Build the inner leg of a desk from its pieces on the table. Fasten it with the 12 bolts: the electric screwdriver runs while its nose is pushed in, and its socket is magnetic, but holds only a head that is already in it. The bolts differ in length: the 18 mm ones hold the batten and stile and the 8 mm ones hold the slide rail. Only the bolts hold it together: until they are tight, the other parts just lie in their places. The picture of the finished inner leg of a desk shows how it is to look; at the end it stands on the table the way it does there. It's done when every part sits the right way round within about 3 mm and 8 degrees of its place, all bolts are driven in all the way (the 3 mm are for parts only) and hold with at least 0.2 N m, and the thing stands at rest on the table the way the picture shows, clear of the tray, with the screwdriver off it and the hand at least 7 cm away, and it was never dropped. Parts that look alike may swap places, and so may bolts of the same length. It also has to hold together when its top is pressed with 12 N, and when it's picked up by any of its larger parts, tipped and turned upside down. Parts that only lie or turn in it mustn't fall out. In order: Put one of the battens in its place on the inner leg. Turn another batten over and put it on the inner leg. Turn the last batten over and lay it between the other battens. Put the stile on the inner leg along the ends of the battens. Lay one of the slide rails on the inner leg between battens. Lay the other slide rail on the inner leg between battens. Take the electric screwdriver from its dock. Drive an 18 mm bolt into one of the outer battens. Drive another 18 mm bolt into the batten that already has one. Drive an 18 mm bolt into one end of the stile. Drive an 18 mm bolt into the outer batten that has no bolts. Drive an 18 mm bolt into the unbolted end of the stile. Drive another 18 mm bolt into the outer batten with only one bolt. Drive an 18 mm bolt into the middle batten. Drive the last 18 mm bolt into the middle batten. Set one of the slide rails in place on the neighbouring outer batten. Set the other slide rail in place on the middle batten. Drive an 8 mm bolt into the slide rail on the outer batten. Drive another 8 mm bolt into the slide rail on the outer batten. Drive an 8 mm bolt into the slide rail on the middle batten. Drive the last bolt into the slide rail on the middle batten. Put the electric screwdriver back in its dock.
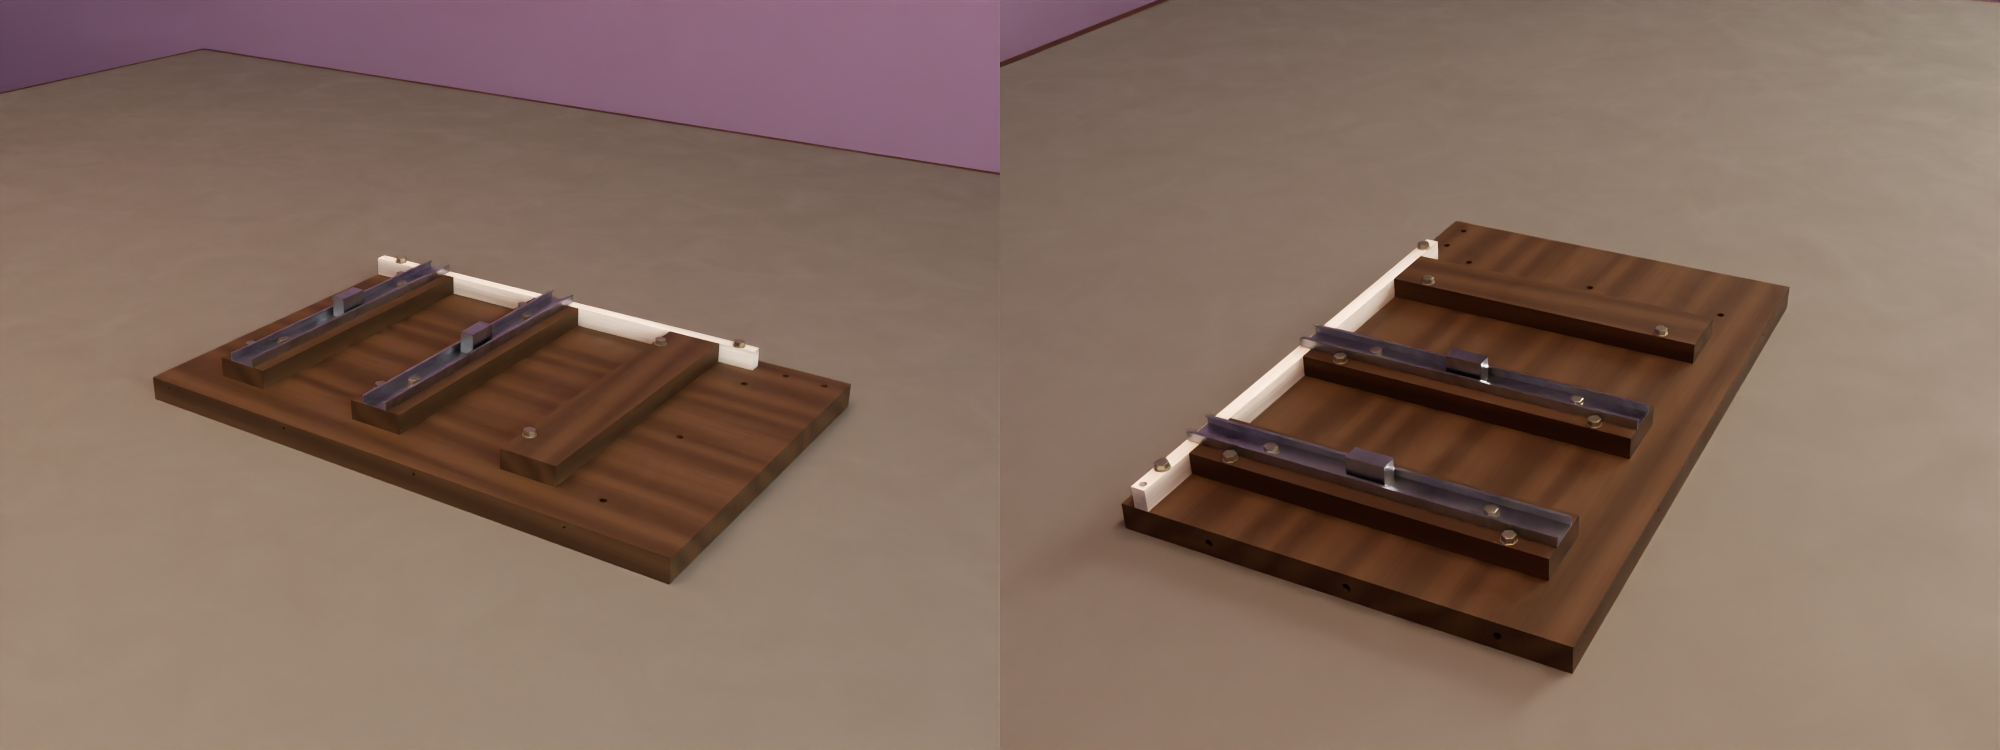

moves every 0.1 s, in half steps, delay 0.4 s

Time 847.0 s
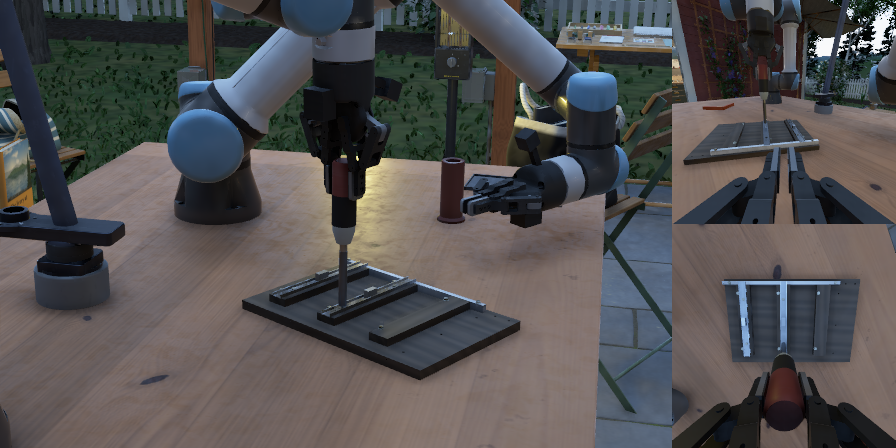C517 R507589575502600502572500431031 L553612629419507442442499582008

L422504440525500463500
R500510500 L426506445524498464500
L430510449522498469500
L442516455516498476500
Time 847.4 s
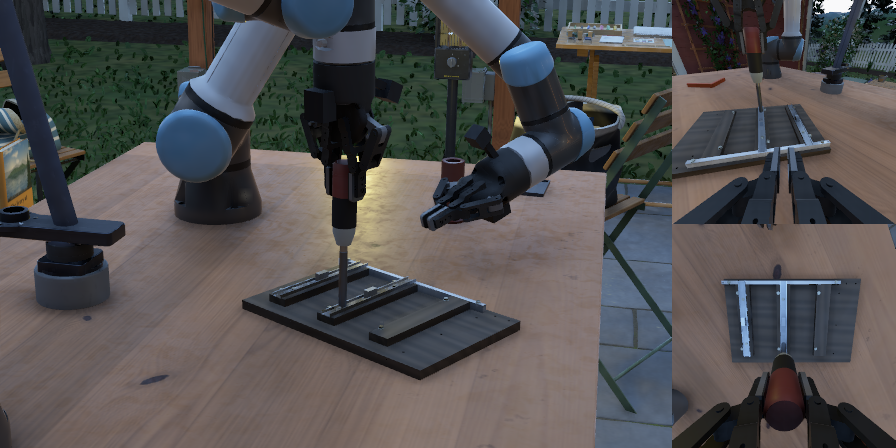C517 R507589575502600502572500431031 L536613616423534446442499582008

L455522467511498485500
L468530477505498491500
R499510498 L478536483
L478536485
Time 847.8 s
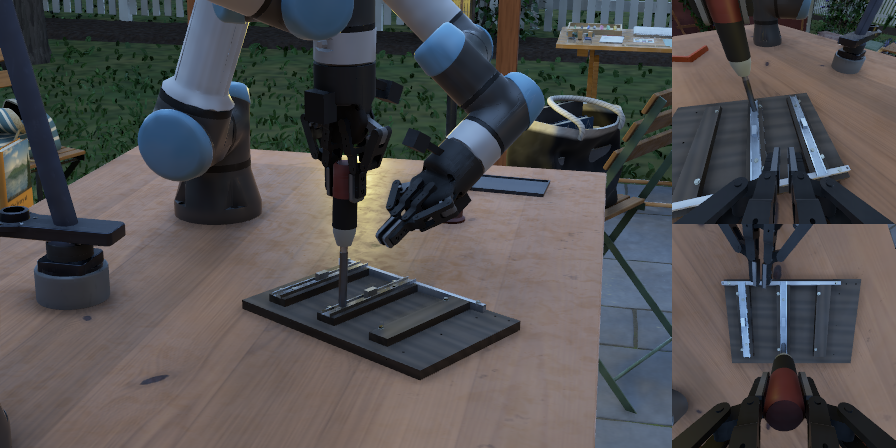C517 R507589576502600502572500431031 L521615604434559454442499582008

R500510500 L484532487
L488526492
R500512500 L494518496
L497514499
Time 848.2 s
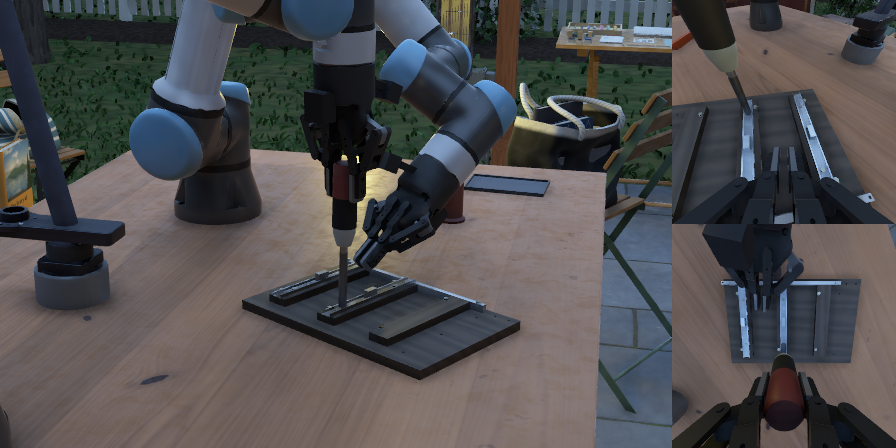C517 R507590575502600502572500431031 L514622599437564456442499581008

L501510502
L501506502
hold
L500502500
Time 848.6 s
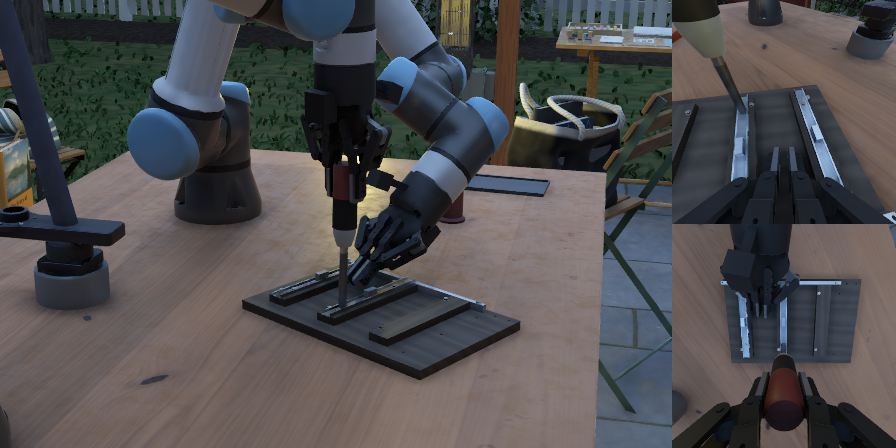C517 R507590576502600502572500431031 L512627597438564455442499581008

hold
hold
R497510499
hold
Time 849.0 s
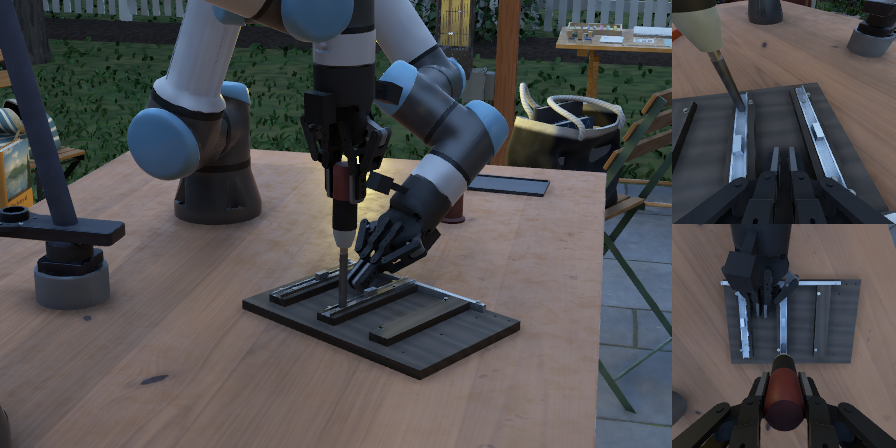C517 R507590576502600502572500431031 L512628598438564455441500581008

R498508501
hold
hold
hold
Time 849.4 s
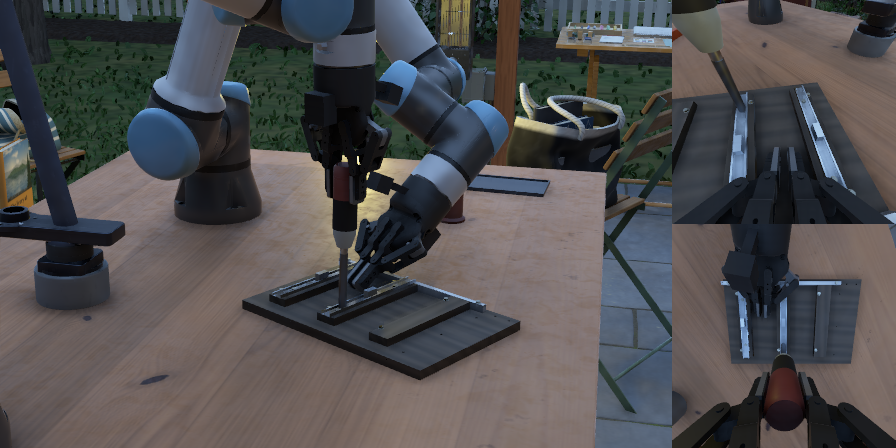C517 R507590576502600502573500431031 L512628598438564455441500581008

R499504498
R499496498
R499494498
hold
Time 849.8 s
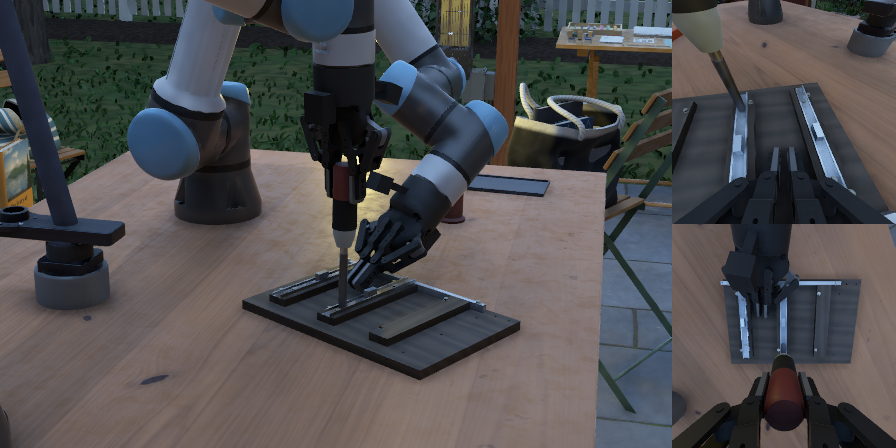C517 R507590576502600502572500431031 L512628598438564455441500581008

hold
hold
hold
hold
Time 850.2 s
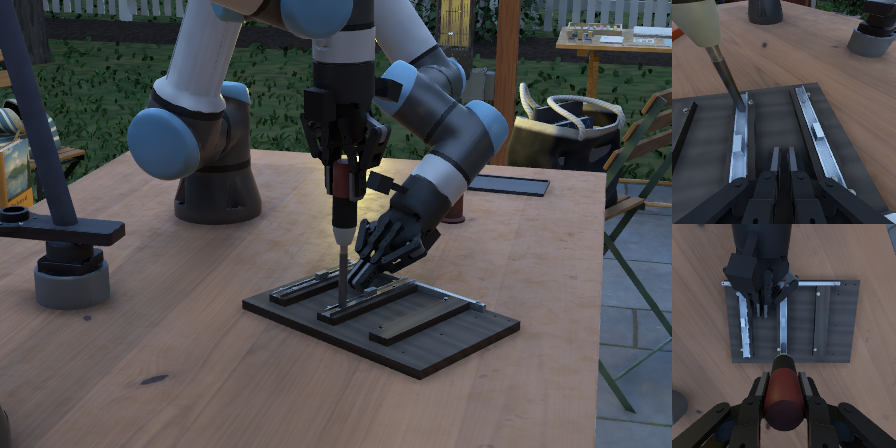C517 R507589576502600502572500431031 L512628598438564455441500581008

hold
hold
hold
hold
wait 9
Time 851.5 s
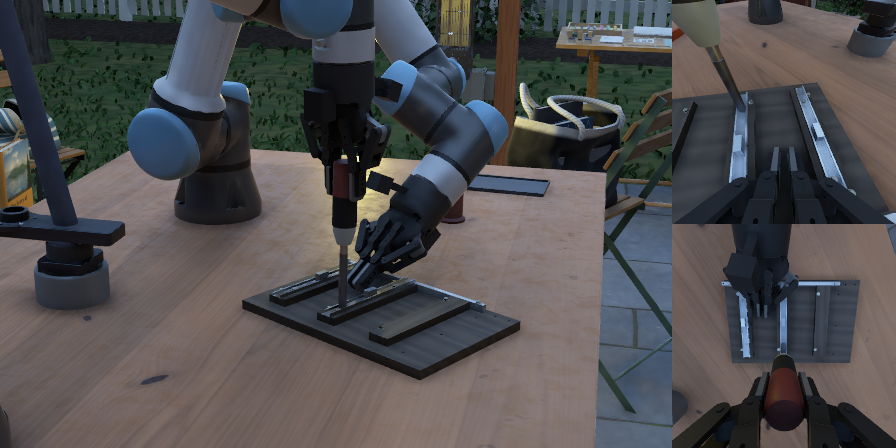C517 R507589576502600502572500431031 L512628598438564455441500581008

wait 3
R500498500
R500496500
R500492500
R500478500
R499462498
R500460500
R500470500
R500484500 L500498500
R502492499 L500492500
L500486500
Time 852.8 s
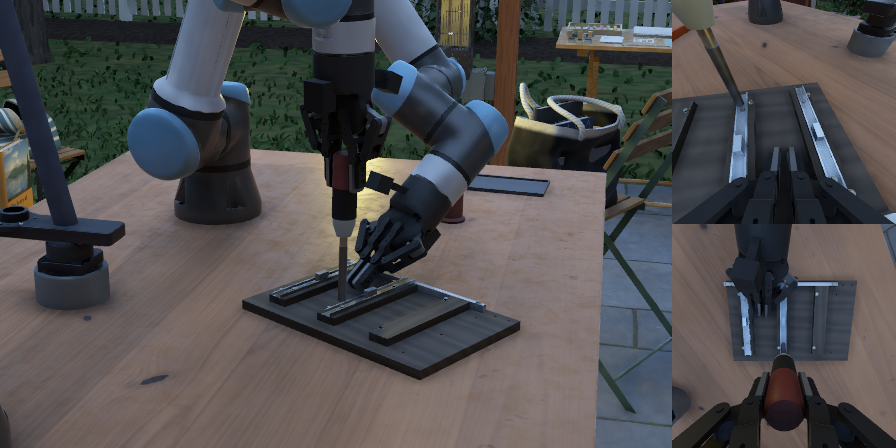C517 R507585575502600501572500431031 L512628598438564455441500581008

L500484500
L500490500
hold
hold
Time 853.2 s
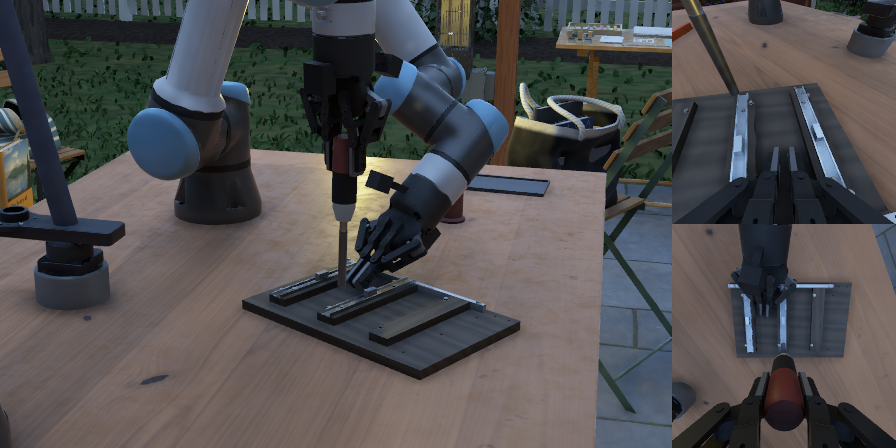C517 R507581575502600501572500431031 L512628598438564455441500581008

hold
hold
hold
hold
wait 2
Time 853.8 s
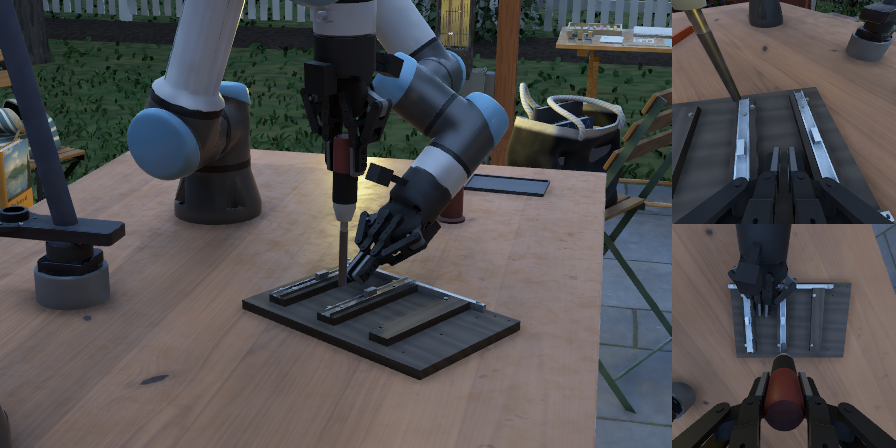C517 R507581575502600501572500431031 L512625598438564455441500581008

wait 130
L502498499
L503494501
L504486505
L510474509499502498500
L513462510496504495540
L510452509490506487540
L507446506480512474540
L506446504470522461522
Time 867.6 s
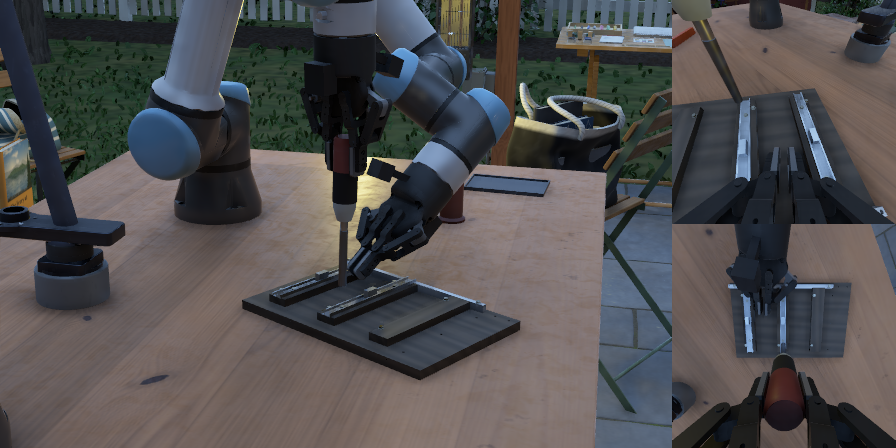C517 R507581575502600501572500431031 L513623598438564455441500581008

L505450502464528450500
R498494501 L503450501460530443500
R500486500500498500500 L502450499461532439500
R503476503500492500500 L500450500464534435500
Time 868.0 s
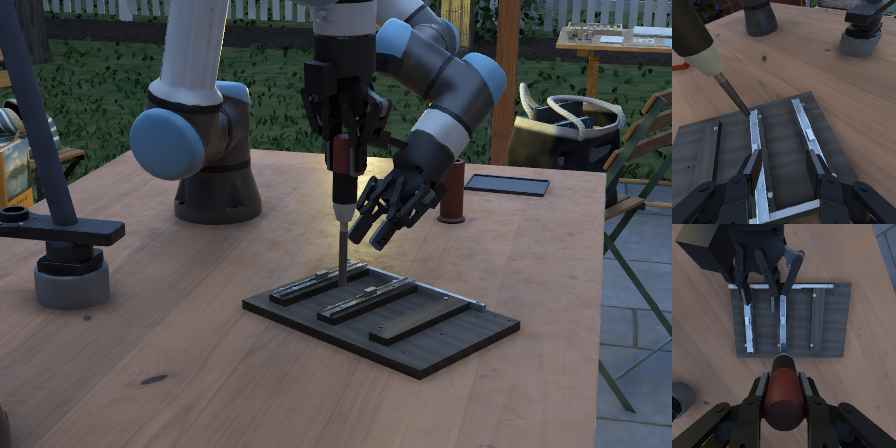C517 R507581575502600502572500431031 L515613600444568452449517584056

R509474507500480500500 L501452502468532435500
R517474514500464500500 L501452502472532434500
R526480519501448502500 L503452501474534433500
R530488524501436502500 L503452501477534431500
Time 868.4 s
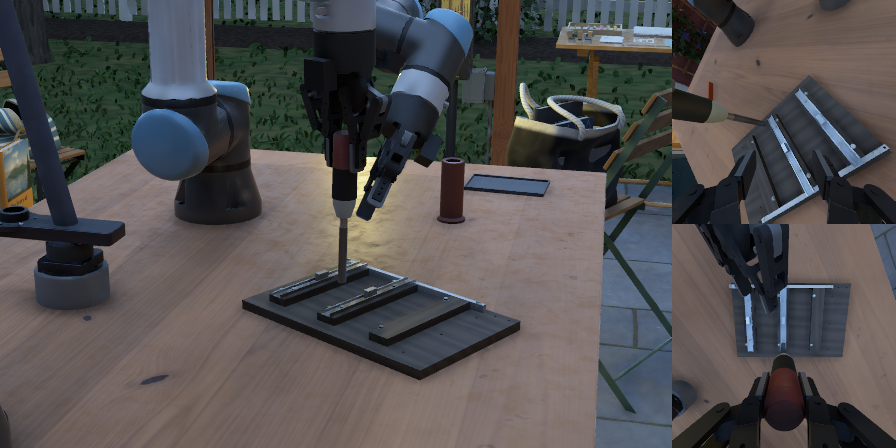C517 R507579575502600502573500432031 L516602600464573443487557581060

R535494526502428499500 L503452501480532428500
R536494528502428499500 L502454499483532429500
R536494528503430501500 L503454501485532428500
R529496522503442501500 L503454503489528429500
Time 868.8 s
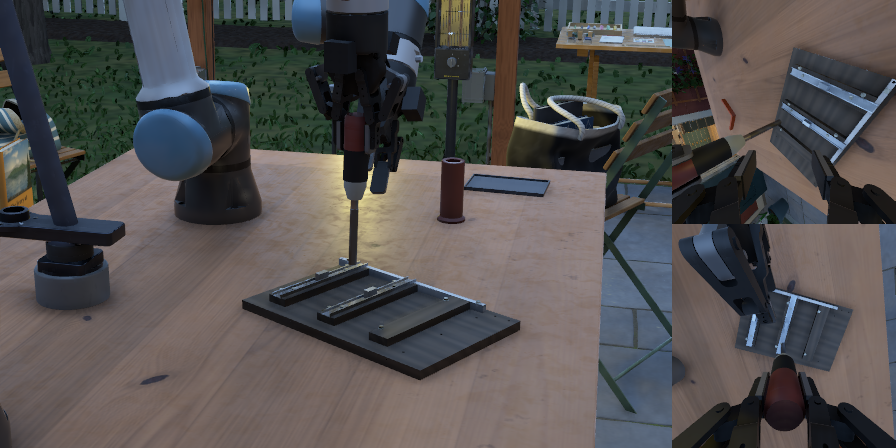C517 R511575579501600502591500458031 L516591601485573434539566564060

R522496515504456498500 L501456502492526431500
R513496510502474499500 L501462502495522441500
R507496506502488499500 L501472502496516456500
L500484500499508472500
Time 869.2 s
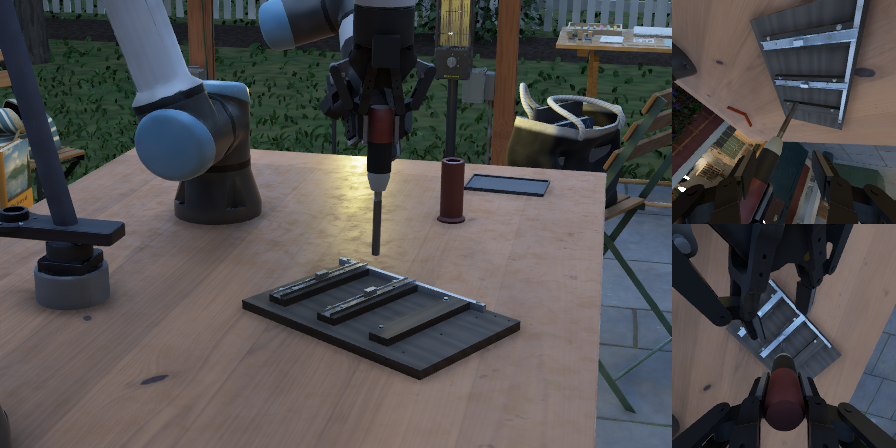C517 R519574585498600503600501509031 L517581601507567426582539543060

L500492500499504487500
R500500500500500500500 L500498500498502496500
hold
hold
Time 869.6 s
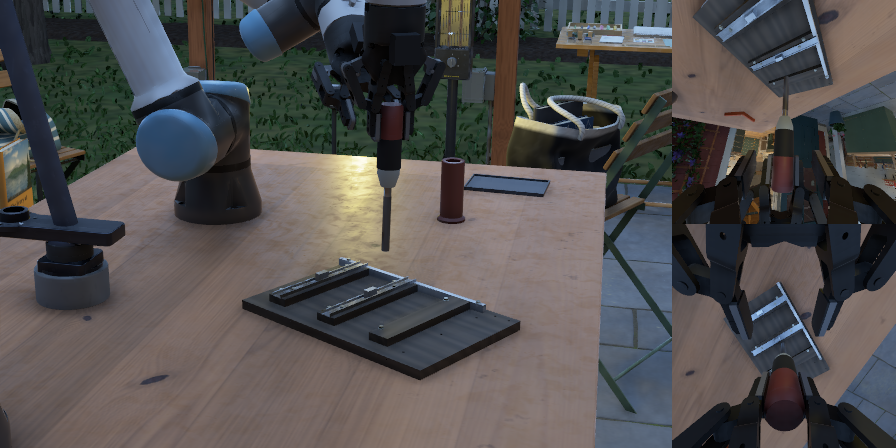C517 R521573587498600505596500527031 L517573601521559422596503529060

hold
hold
hold
L501500497
L501504493
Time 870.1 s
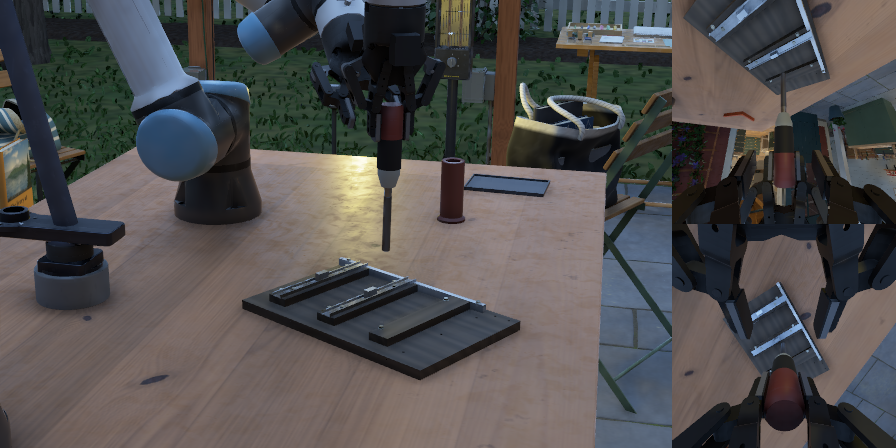C517 R521573587498600505596500527031 L517573601522558422596500528060

L503510488
L506520478
L507526471
L508526468
L511526469
L509522470
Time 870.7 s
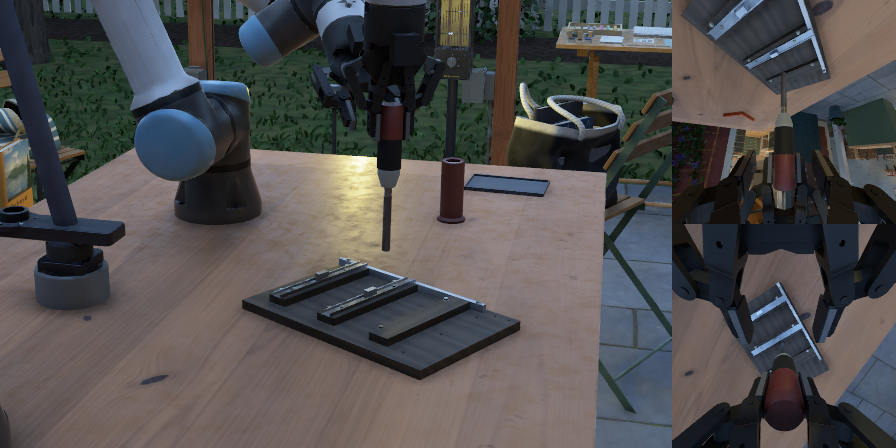C517 R521573587498600505596500527031 L517574600522558422596500528060

L506520473
L507518475
L508516479
L504512485
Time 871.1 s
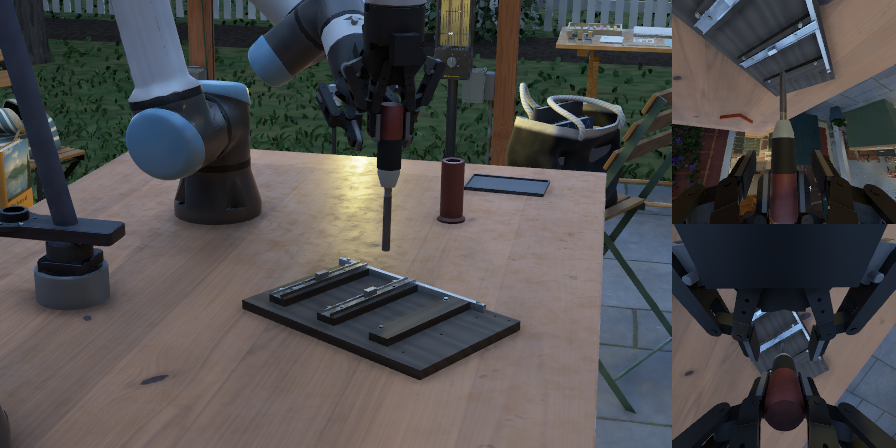C517 R521573587498600505596500527031 L519580593522559422596500528060

L501506493
L501502497
hold
hold
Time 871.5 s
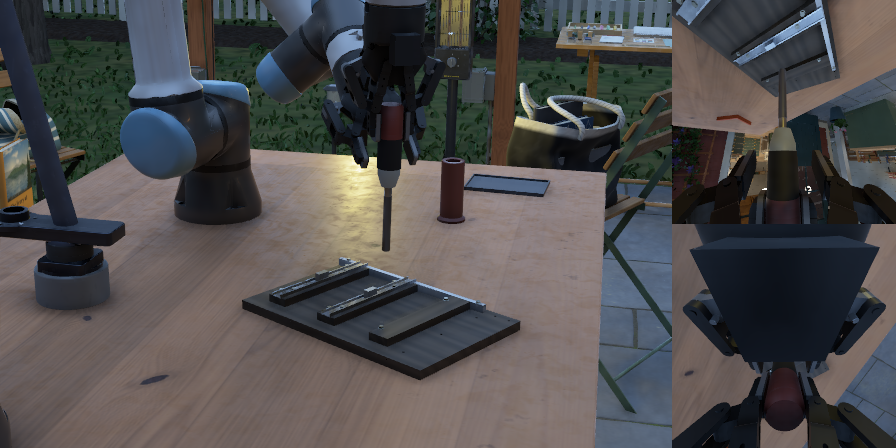C517 R521573587498600505596500527031 L521583588522558422596500528060

L500500500500500500460
L500500500500500500460
L500500500500500500460
L500500500500500500475
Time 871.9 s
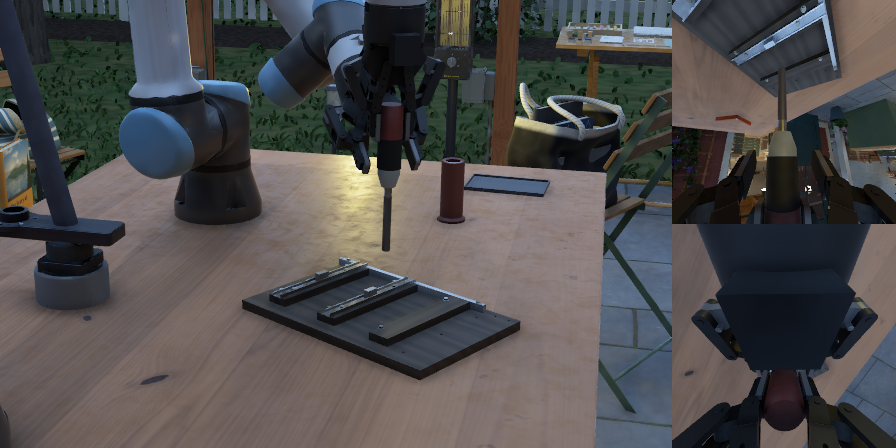C517 R521573587498600505596500527031 L521584587522558422596500528060

hold
hold
hold
hold
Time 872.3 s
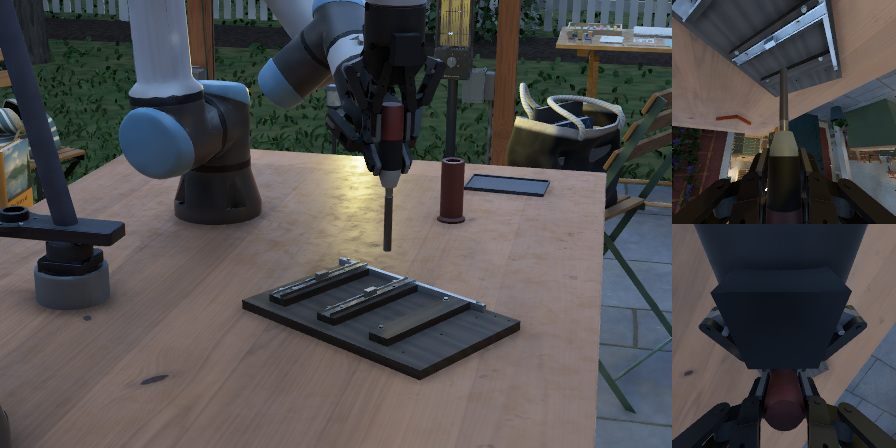C517 R521573587499600505596500527031 L521584587522558422596500528031

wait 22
R500500500500500500524
hold
hold
hold
hold
hold
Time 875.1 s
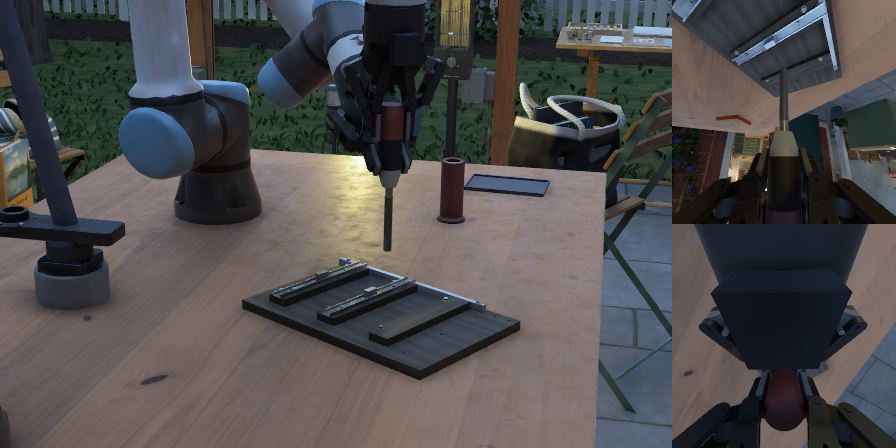C517 R521573587499600505596500527039 L521584587522558422596500528031

R500496500
R497490499
R497478499
R500460500
R500444500
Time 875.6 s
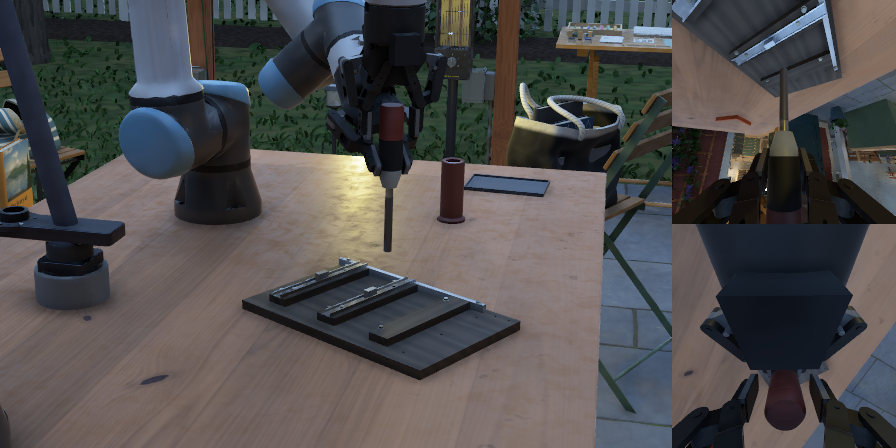C517 R521573587499600505596500527055 L521585587522558422596500528031

R501438502
R501444502
R500462500
R500480500
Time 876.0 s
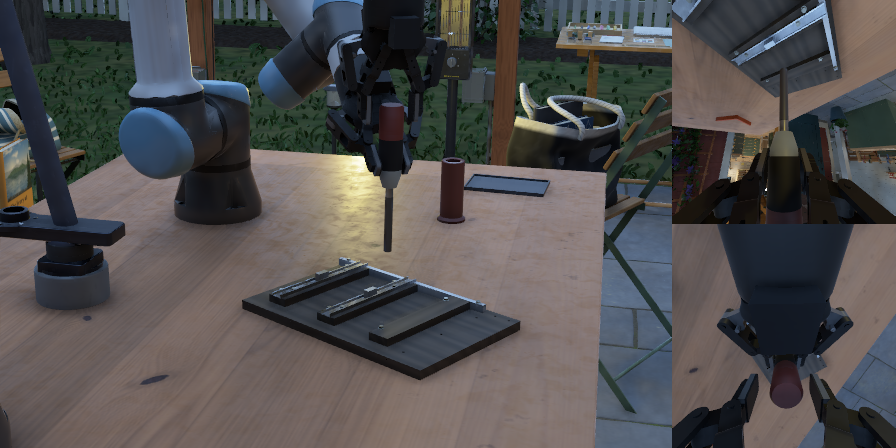C517 R521567587499600505596500527055 L521585587522558422596500528031

R500492500
hold
hold
hold
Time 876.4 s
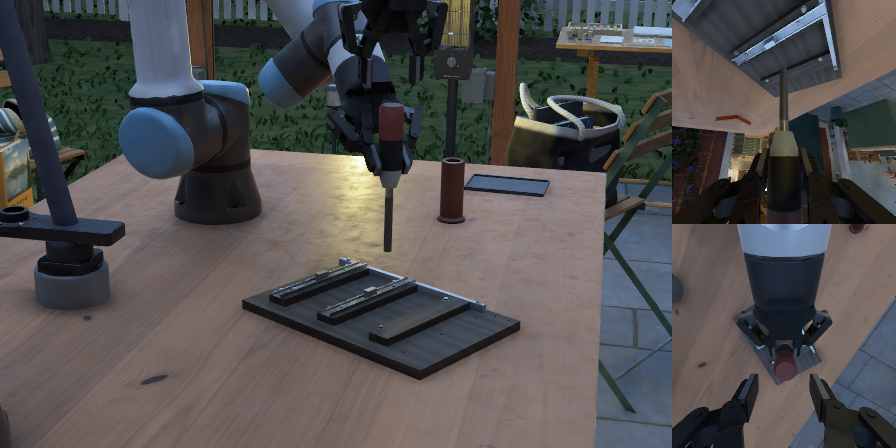C517 R521557587499600505596500527055 L521585587522558422596500528031

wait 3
R499500498 L500496500
R499500492 L501490502
R497500482 L501480508503496501500
R492502462 L507470525508488508500
R486504441 L514464544513478514500
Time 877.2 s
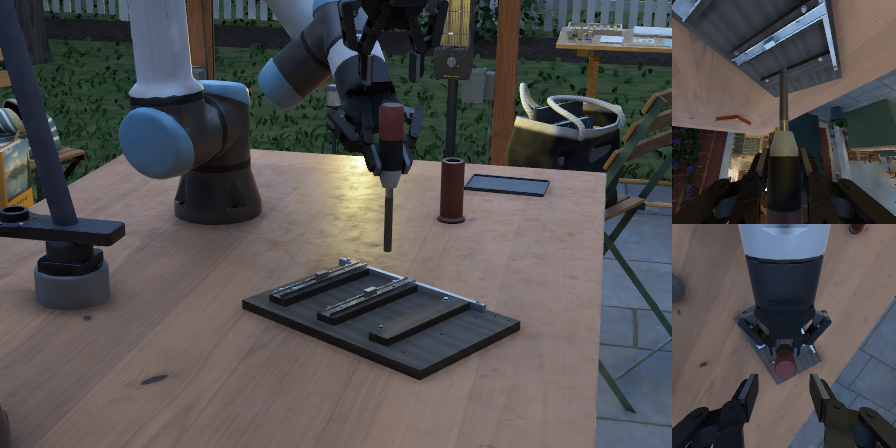C517 R521556587499600505596500527055 L521584587522558422596500528031

R481504419 L522472567520466522500
R479504405 L528482586526456526500
R478504403 L530488596527448523500
R475504402 L532490600526444519500
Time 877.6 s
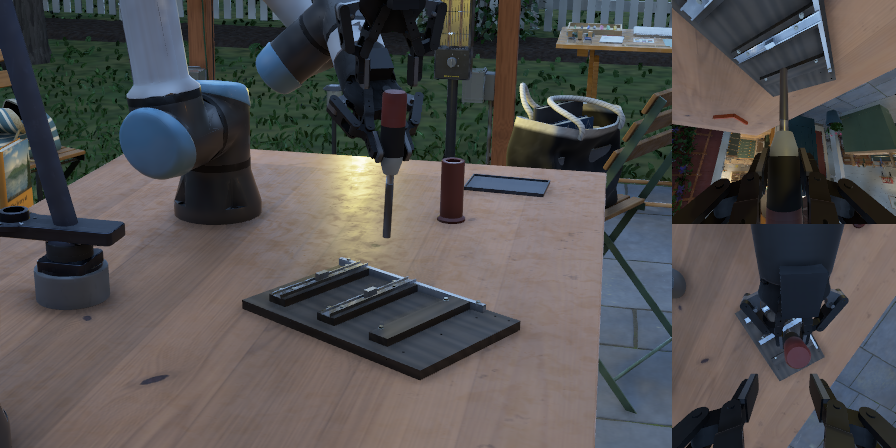C517 R520556581499600505596500527055 L522580590524561425594503533031

R474506398 L534492601526442515500
R473510396 L534496599525440513500
R471510397 L535494598523438508500
R472510399 L534492599520436502500
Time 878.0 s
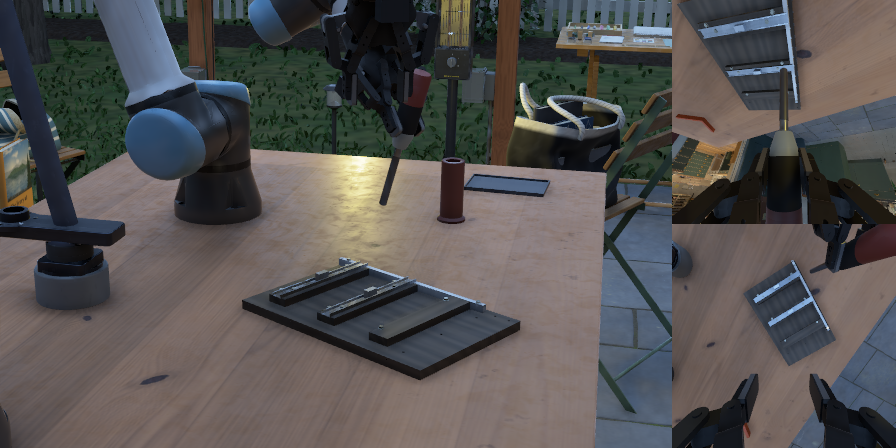C517 R515557560499600505596500527055 L528576609534577446577511563031

R472510399 L534494599519436498500
R472510399 L532494600517436493500
R473508401 L532492600516438487500
R473508401 L532490600514440483500
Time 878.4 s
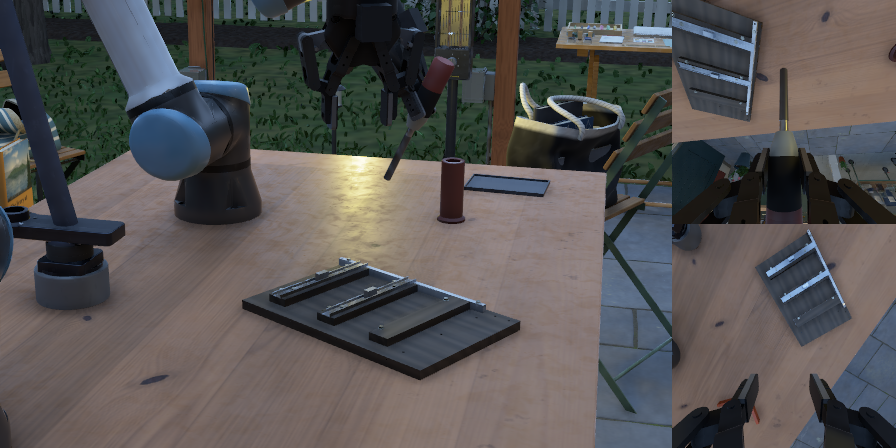C517 R509559538499600506596499527055 L535575630544587476541504591031

R472508399 L534490599513440479500
R475508402 L534488599512440473500
R480506417 L534486599513442468500
R484504437 L531488598511446465500
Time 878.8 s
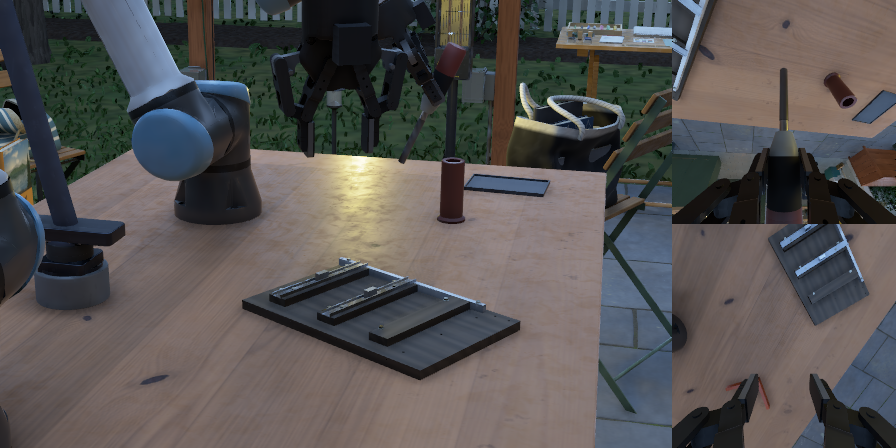C517 R503562516499600506596499527055 L542574652553585508496493600031

R490502461 L530494591509454466500
R496500480 L526504576508464468500
L517520549506476478500
L506532524503486488500
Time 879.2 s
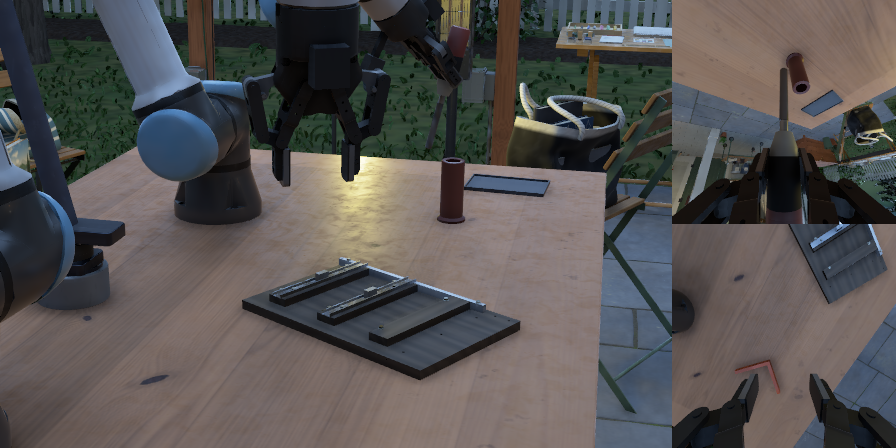C517 R498563497499600506596499527055 L549571674559572538453492588031

L502540510
L502542504501498497500
L500544500
L502546499
